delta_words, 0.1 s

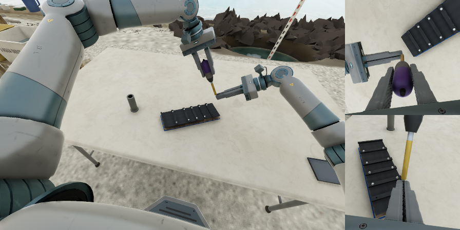R 240 468 514, -80 58 18, 23 1 97, 2. L 161 339 532, 46 88 -8, -86 47 20, 33. Base. Head 14 50. Camera 1339, 0 77 64, 100 0 0

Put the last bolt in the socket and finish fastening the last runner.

R left 3 up 5 near 1 tipaway 0 open 1 L right 1 near 1 tipaway 0 close 33 B500500500 E499500
